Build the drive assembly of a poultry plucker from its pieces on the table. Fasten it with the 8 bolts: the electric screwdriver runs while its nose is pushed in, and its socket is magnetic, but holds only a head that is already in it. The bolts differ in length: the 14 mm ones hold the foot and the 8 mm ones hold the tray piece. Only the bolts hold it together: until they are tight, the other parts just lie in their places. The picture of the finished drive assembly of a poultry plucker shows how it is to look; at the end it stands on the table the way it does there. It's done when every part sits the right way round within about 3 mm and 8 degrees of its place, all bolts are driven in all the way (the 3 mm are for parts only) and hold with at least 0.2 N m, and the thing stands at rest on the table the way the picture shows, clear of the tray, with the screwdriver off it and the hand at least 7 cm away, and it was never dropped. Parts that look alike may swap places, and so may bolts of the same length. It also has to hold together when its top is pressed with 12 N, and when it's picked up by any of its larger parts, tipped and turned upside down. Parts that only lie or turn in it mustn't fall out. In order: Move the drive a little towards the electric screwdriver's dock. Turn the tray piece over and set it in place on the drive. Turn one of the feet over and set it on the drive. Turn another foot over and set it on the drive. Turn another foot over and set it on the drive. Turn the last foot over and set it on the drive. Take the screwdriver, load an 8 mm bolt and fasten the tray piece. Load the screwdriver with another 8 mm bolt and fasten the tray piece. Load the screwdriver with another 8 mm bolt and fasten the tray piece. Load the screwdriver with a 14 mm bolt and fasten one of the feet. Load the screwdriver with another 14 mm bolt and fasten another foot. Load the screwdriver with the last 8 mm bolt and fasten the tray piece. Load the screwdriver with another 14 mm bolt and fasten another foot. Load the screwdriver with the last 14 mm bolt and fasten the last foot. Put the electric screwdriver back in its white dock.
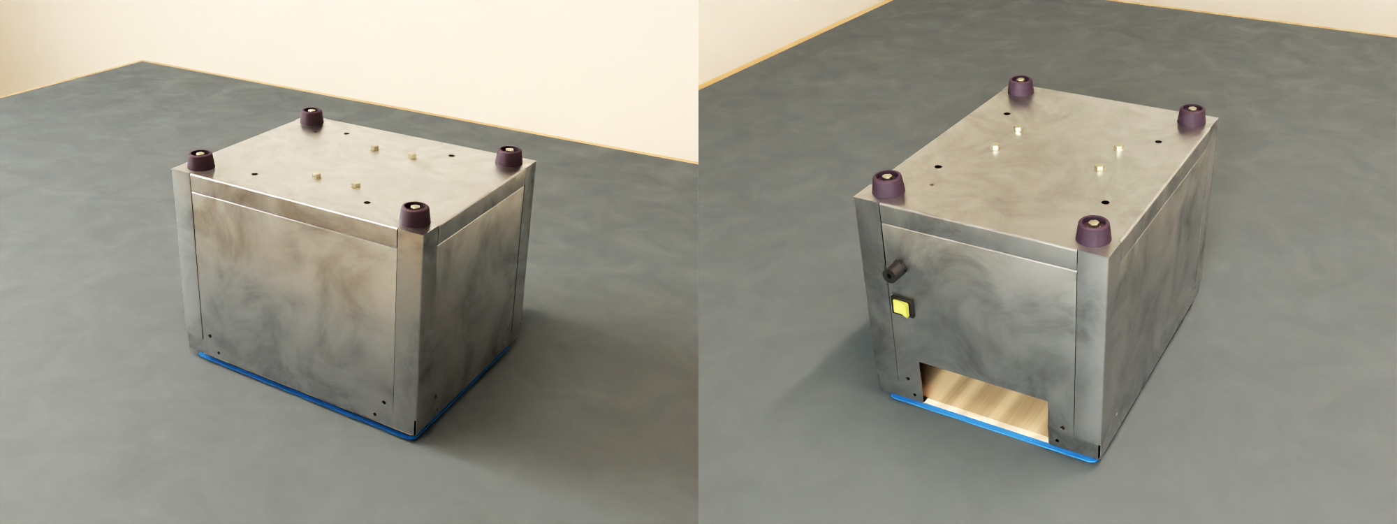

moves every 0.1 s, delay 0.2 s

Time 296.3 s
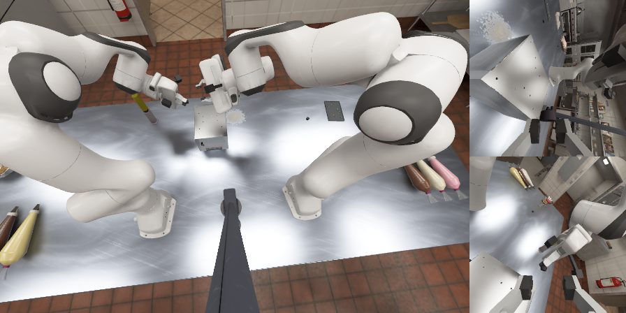C567 R465638375407535491468433568036e576559304 L446661383590532472523408468018e397564309

L509474482523506481500
L511475484520504483500
L513477487516503485500
L516480491512502489500
L516484495508502492500
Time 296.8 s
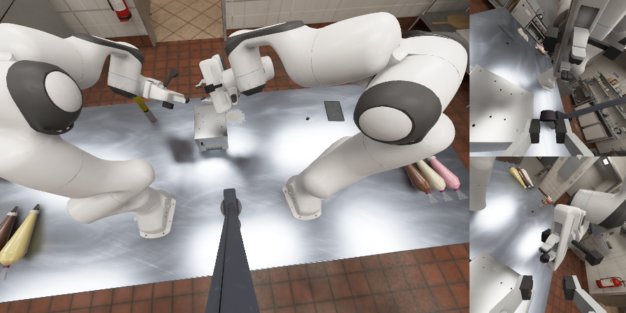C567 R465638375407535491469433568036e576559304 L451649375595515473493425435018e402561302

L514489498505501496500
L511493501
L509495502
L505498502
hold
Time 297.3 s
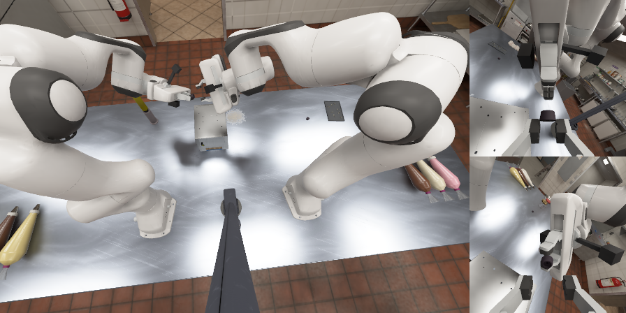C567 R465638375407535491469433568036e576559304 L458643373595509472485433427018e406560298

L501500500
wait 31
R499501500
R497501500
R495502500
R493503500
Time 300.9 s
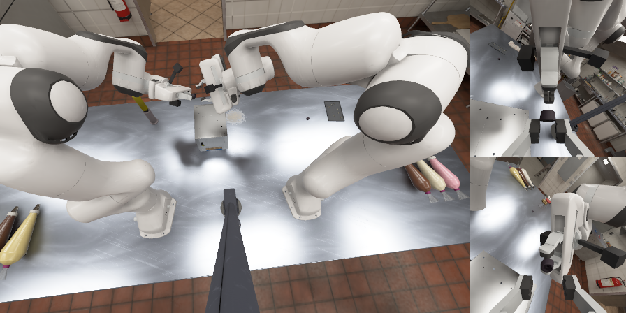C567 R465638375407535491469433568036e576559304 L459642373596509472485433427018e406560298

R492504499
R491504499
R492504499
R494504499500500500476
R496501499
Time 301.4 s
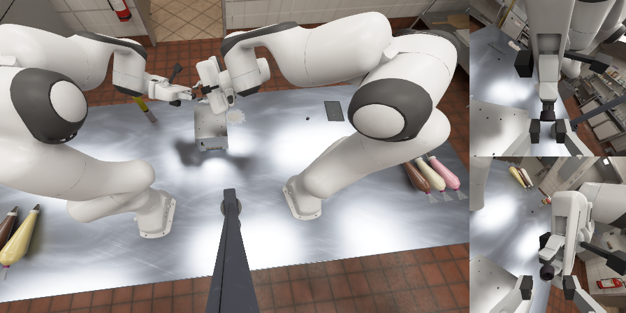C567 R462640375407534491469433567036e573559306 L459642373596509472485433427018e406560298

R497500500
hold
hold
hold
R499500499500500500494
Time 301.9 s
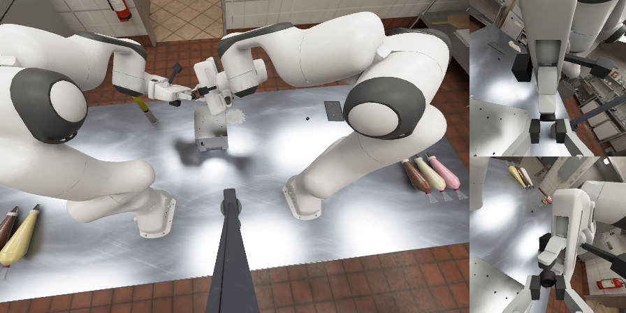C567 R460641375407535491469433567017e572560308 L459642373596509472485433427018e406560298

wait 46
L501500500500500499518
hold
R499500500 L501500500500500500500
hold
hold
hold
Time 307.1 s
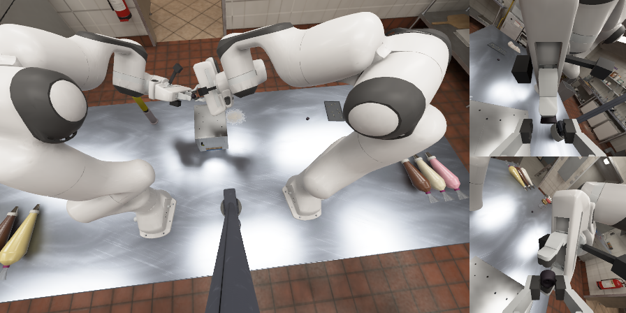C567 R459641374407535491468433567017e572560308 L459642373596509472484433427036e406560298

hold
L499500500
L498501500
R502500500 L495502500
R504499500 L491503499
R507499501500500499500 L483505498499500501500
R510499502500499497500 L476508498498500501500
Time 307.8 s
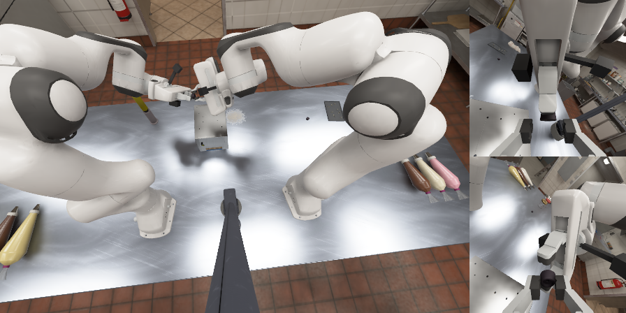C567 R460641375407535491469433567017e572559307 L458643373596509472485433427036e405560299

R513502506501499493500 L468508500495499503500
R516507509502499488500 L463506502491498506505
R517515513503500482500 L458503503487497510500
R518521517505500476500 L455502502482496513500
R516525521506499472500 L452502502479494515497
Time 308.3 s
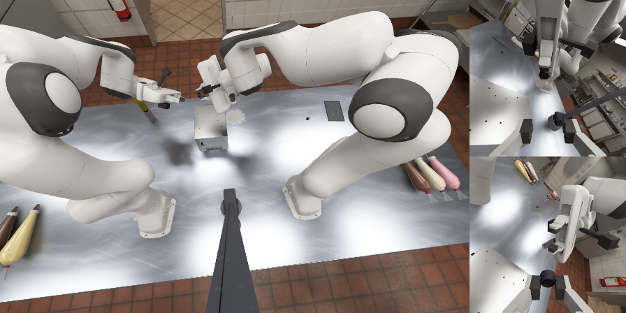C567 R466642377411544490461436566017e574559306 L444646373596511473489427432038e402561300

R514526523506499469500 L449503501477493517500
R515527523506499468500 L447506499476492517500
R516527522506499469500 L446508497476491517507
R517528520505498469500 L447513495477490516500
R517529519505498470500 L448517494477489516500
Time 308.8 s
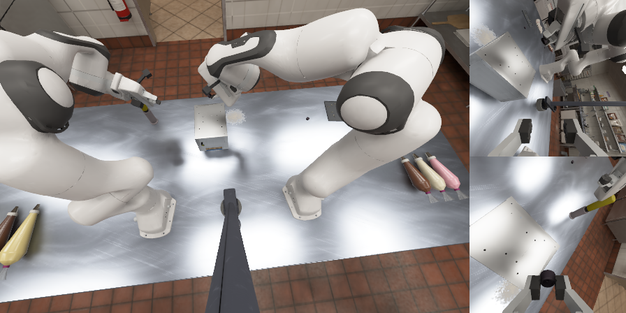C567 R474655387444583494432459560017e570560311 L418648374593528477519408465038e399560297

R516528519505498473500 L450521493478488515500
R514527517504498478500 L451522492479487515500
R510523512502499484500 L452524491479486515500
R506519507501500490500 L453525490480485514500
R502513503501500495500 L455527488481484513500
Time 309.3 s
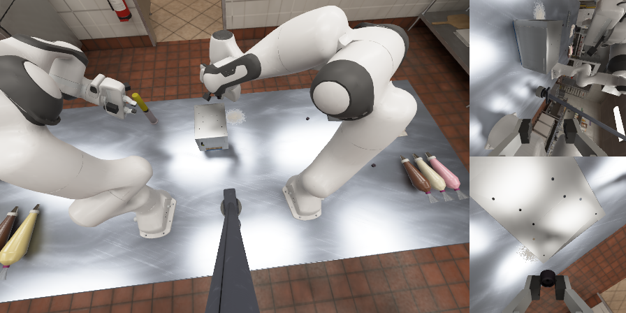C567 R483669398491600500417493556017e562565322 L391657370588544482547412511038e392561298

R500509500 L456528486481484513500
R499504499 L457529484482484512500
L458529484483483512500
R500500500 L459529484483482512500e483505500
L459529485484482512500
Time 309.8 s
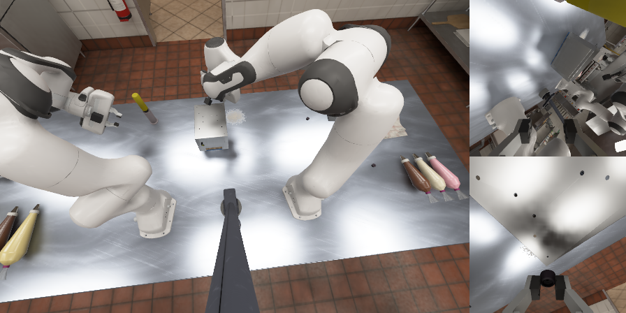C567 R484676399501600501417500556017e558568326 L367671363580558488555436555038e385563299

L459529484485481511500
L459529482485480510500
L458529479486479510500
L459529477486479510500
L460527475487479510500
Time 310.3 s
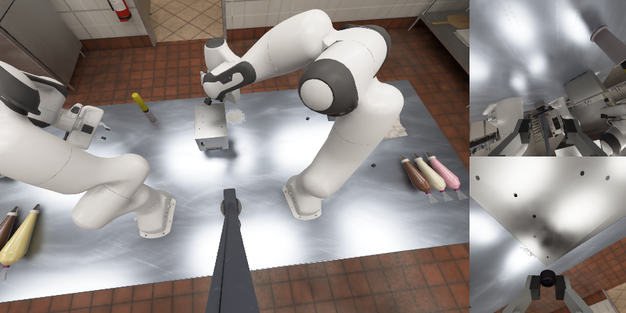C567 R484676399501600501417500556017e558568326 L346687354571570495539467586038e375567300

L461527473488478509500
L465525475489480508500
L471524478491482507500
L479521485493487505500
L485518489495491504500
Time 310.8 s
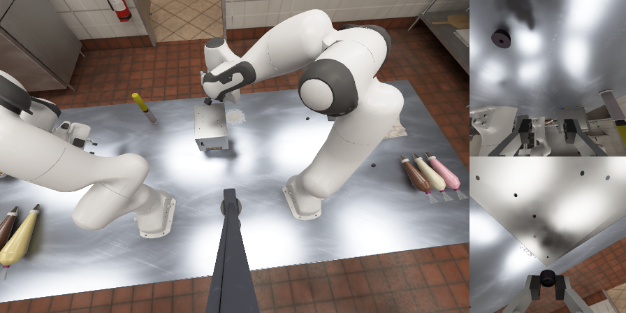C567 R484676399501600501417500556017e558568326 L323702340559581503502495600038e365572301

L491514494498495503500
L495510497
L499506499
hold
hold
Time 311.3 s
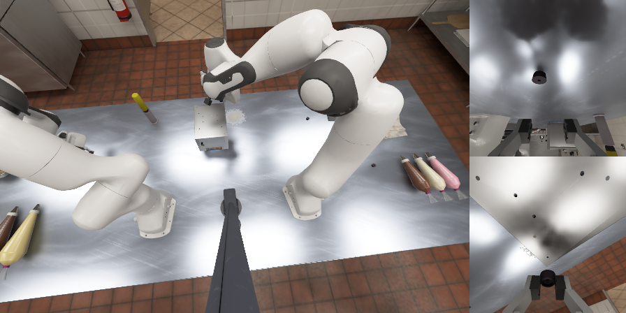C567 R484676399501600501417500556017e558568326 L318710335555583505490500599038e361575302

hold
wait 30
R500501500 L499501499
R500503500 L498503498
R500507500 L496507497
R500511500 L494511496
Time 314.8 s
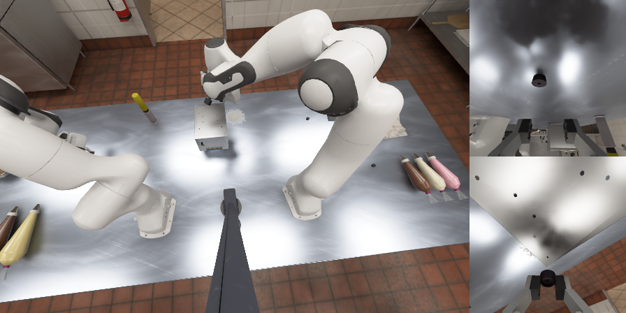C567 R484676399501600501417500556017e558568326 L317711335554584505490500599038e361576302

R500514500 L493514495
R500513500 L493516495
R501511500 L495515496
R500508500 L498513497
R500505500 L500509499500499500476
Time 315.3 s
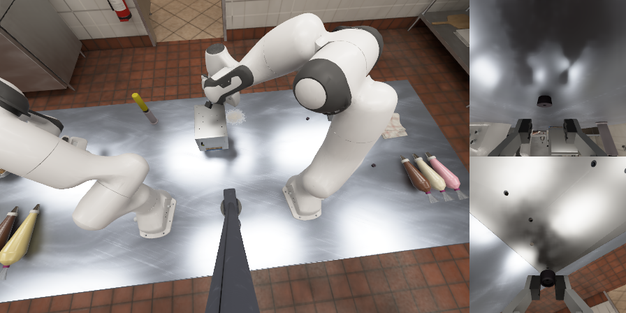C567 R484683399501600501417500556017e556569328 L314718333555584505490500599038e356580304

R500502499 L500505500
R500501499500500500515 L500502500
R500500499
hold
L500500500
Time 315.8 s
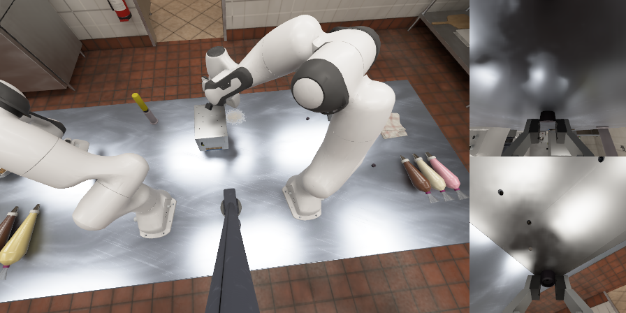C567 R484684399501600501417500556017e556570328 L314720332555583506489500599018e354582304

L500500500500501500494
hold
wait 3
R500499500
R500495500
R500489500
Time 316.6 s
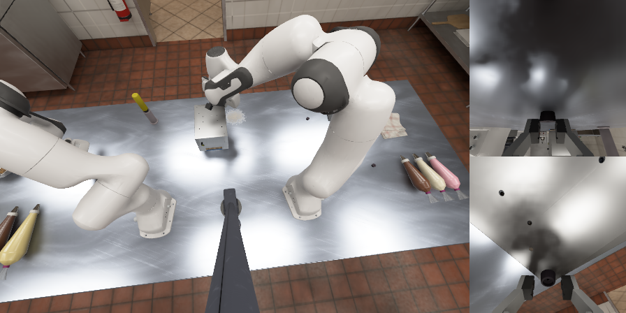C567 R484684399501600501417500556032e556570328 L314720332555583505490500599018e354582304

R500484500
R499481500
R499483500
R499486501
R500492501
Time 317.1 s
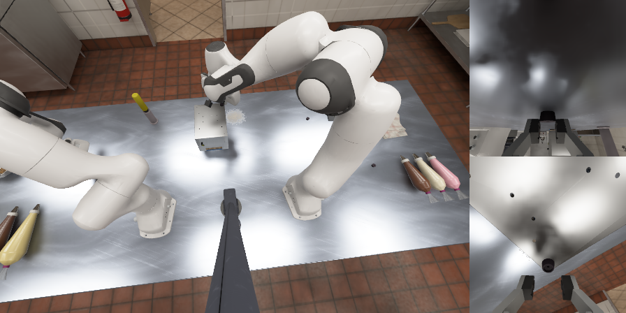C567 R484678399501600501417500556032e558568326 L314720332555583505490500599018e354582304

hold
hold
hold
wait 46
R499499499500500501504
R496497498500500502500 L501497500
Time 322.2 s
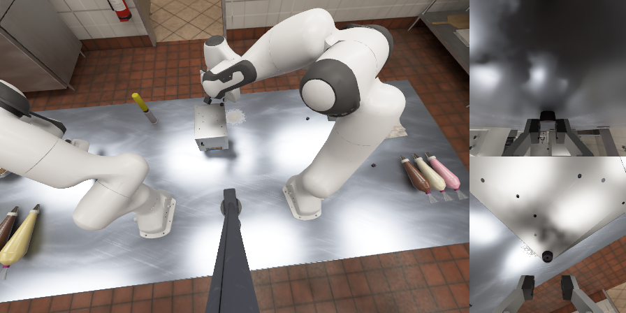C567 R484674399501600501417500556032e559567325 L314720332555583505490500599018e354582304

R491494496500500505500 L502492500
R485490493499500510500 L503486501500501500500
R479487488498501514500 L507481503502505499500
R472482485497501519500 L514475505505510497500
R468478483497502522500 L520471507507514495500
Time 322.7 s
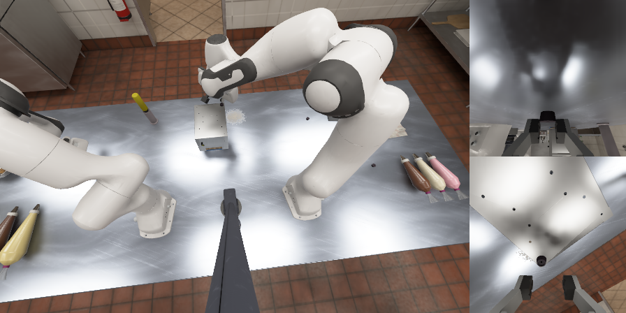C567 R479671397490599500417492556036e560566324 L315716333555583505491500600018e356580304

R467474483497502524500 L526469510510519493500
R467475480496501525500 L533469510512523491500
R467474480496501525500 L538468510514524490500
R466474480496502525500 L541466508515524490500
R465473480496502526500 L542464507516524489500
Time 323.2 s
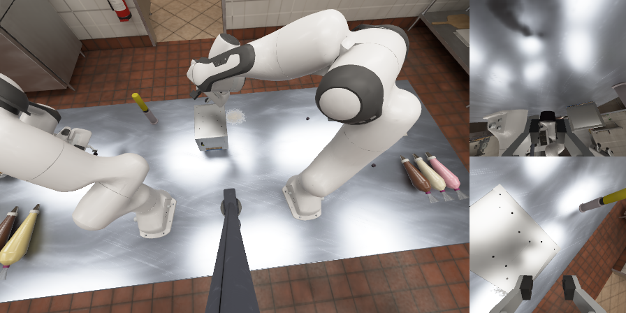C567 R462659387451587495429463559036e563564318 L329701337564577499523482596018e365572300

R465474482495501525500 L542463505517524488500
R464474482495501525500 L541463504517523487500
R465476482495501523500 L540463503518521487500
R467480483496501520500 L541465502519520486500
R469485485497500516500 L542466502520520486500
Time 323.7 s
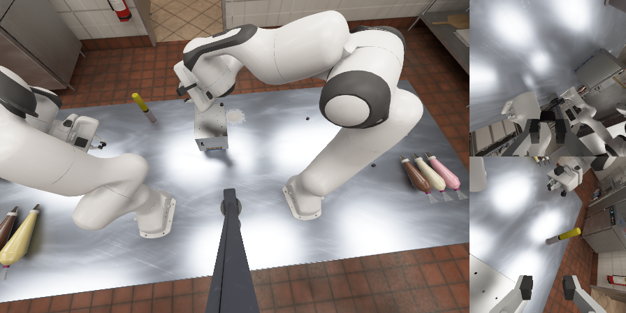C567 R444645377417555492453439564036e562563316 L350682340576564490553448567018e379564295

R472493488497500512500 L543467502520519485500
R477499493498500507500 L543467504521518485500
R482502497499500504500 L542468506521517484500
R485503498e489505504 L541468510522516484500
R490504499 L541470512524515483500
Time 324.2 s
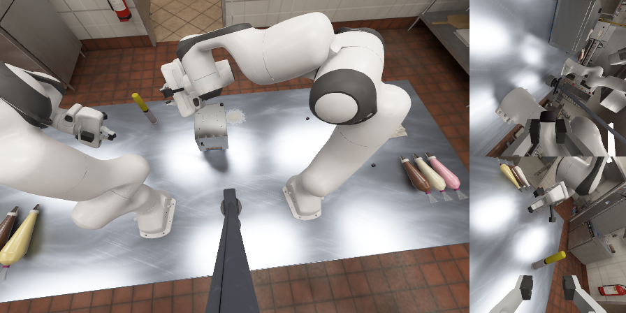C567 R429640371407535490468433567036e557566319 L373664341585549483552417522018e392560290

R495501500 L541473514525514482500
L538477517525513482500
L536481521525512481500
R500500500 L535486527526510481500
L534491531526508481500
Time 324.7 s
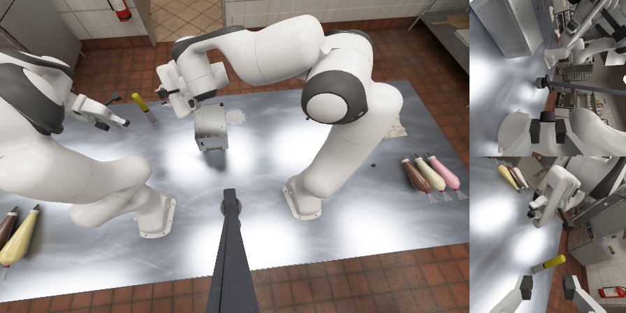C567 R425641371406534490469433567036e554567321 L396649350593529476520408465018e399559290

L532495534524507482500
L529497533520505484500
L527498527516503487500
L525497520511501491500
R500500500 L520496513506500495500
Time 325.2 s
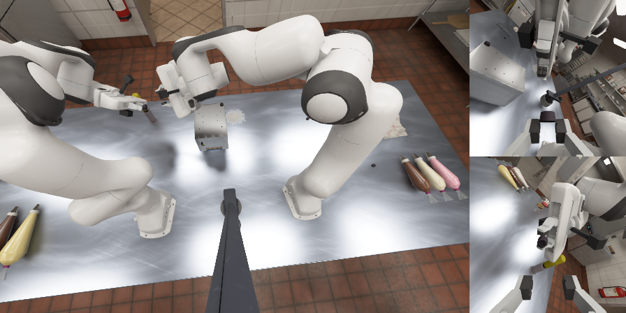C567 R425641371406534490469433567036e554567321 L412646365595511471488429431018e393562300

L514496507
L510497504
L507499502501500500500
hold
L500500500500500500500
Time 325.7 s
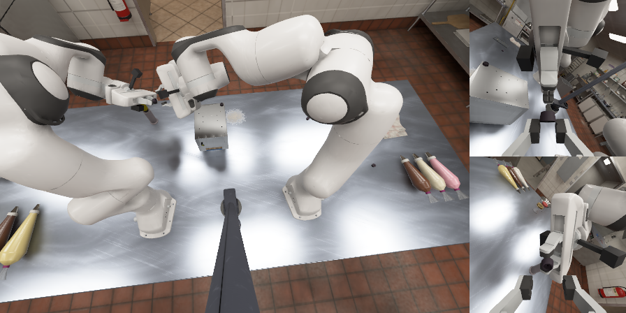C567 R425641371406534490469433567036e554567321 L420645369595509472484433427018e395562301

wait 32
R499500500
R497501501
R495503500
R494504500
R492504499
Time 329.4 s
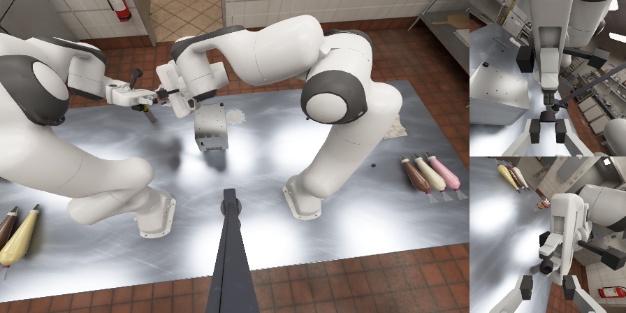C567 R425641371406534490469433567036e554568321 L420645369595509472484433427018e395562301

R491504500
R492503499
R494502499500500500477
R496501499
hold
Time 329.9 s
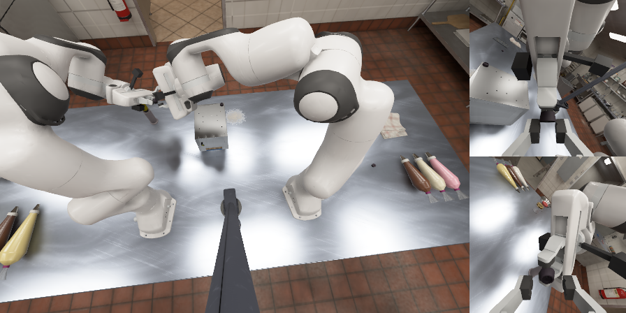C567 R421643371407534490469433567036e551570323 L420645369595509472484433427018e395562301

R499500500
hold
hold
hold
R500500500500500500493
R500500500500500500504
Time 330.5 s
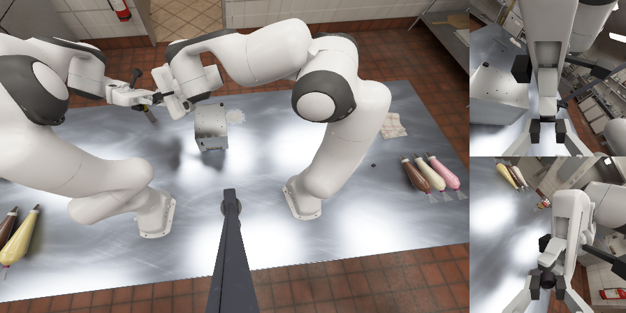C567 R420643370407534490469433567017e550570323 L419645369595509472484433427018e395562301

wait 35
L500500500500500500518
hold
hold
hold
hold
hold
